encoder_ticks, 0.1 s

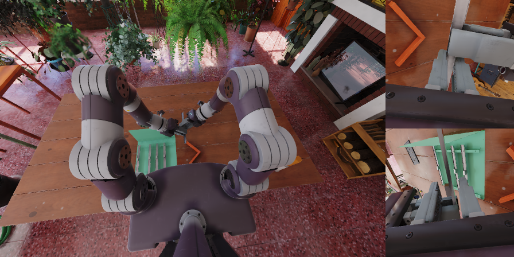R joints -5 12 48 97 72 48 122, 386 -3 991, -1 71 -71, 0 -71 -71, 30. L joints -6 22 27 120 85 45 106, 348 3 989, 0 -70 -71, 0 -71 70, 14. Torso joints 758. Base. Camera 8 -8 1616, 49 -6 -87, -12 -99 0
1993,2190,2590,3151,2871,2592,3434,30,1983,2297,2351,3417,3011,2559,3249,14,758,0,0,2048

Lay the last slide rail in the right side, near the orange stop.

1996,2188,2589,3153,2868,2594,3435,30,1983,2297,2351,3417,3011,2559,3249,10,758,0,0,2048
